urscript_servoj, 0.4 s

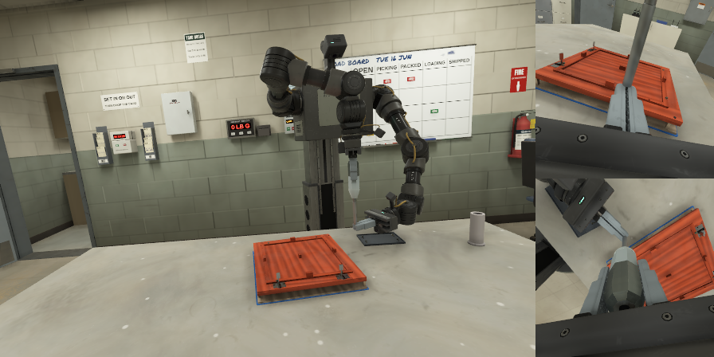R joints 103 20 -113 105 -68 6 111, 504 -154 276, 1 0 -100, 89 -46 1, 34. L joints 48 -1 -124 40 42 32 -101, 504 -145 96, 10 -99 -7, -99 -10 0, 2. Torso joints 849. Base. Camera 1255 -586 428, -97 18 -16, 20 98 -9
servoj([1.7895, 0.3531, -1.9798, 1.8381, -1.1918, 0.1028, 1.9396]) # right
rq_move(176) # right
servoj([0.8322, -0.0162, -2.1675, 0.6989, 0.7386, 0.5570, -1.7621]) # left
rq_move(251) # left
set_torso([0.849])
set_base([0.000, 0.000, 0.0000])

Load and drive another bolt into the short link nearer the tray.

servoj([1.7893, 0.3529, -1.9793, 1.8364, -1.1925, 0.1084, 1.9384]) # right
rq_move(199) # right
servoj([0.8353, -0.0131, -2.1709, 0.7075, 0.7396, 0.5517, -1.7627]) # left
rq_move(235) # left
set_base([0.000, 0.000, -0.0002])
